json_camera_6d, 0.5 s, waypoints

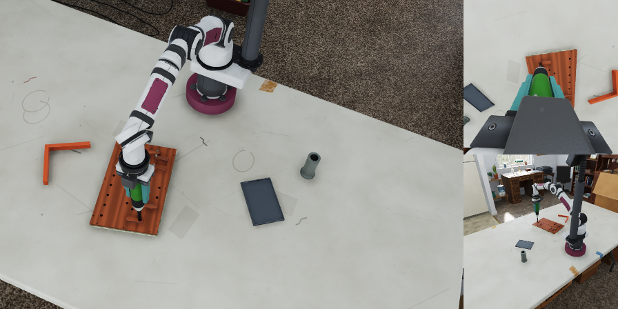R -240 104 1232, -11 57 82, -93 -35 11, 34. Camera 1255, 11 -57 -82
{"arm": {"position": [-0.240, 0.104, 1.232], "rotation": [-0.346, 0.748, -0.567, -0.931, -0.347, 0.111], "gripper": 0.034}}

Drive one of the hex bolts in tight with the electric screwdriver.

{"arm": {"position": [-0.240, 0.105, 1.235], "rotation": [-0.347, 0.748, -0.566, -0.931, -0.347, 0.113], "gripper": 0.000}}
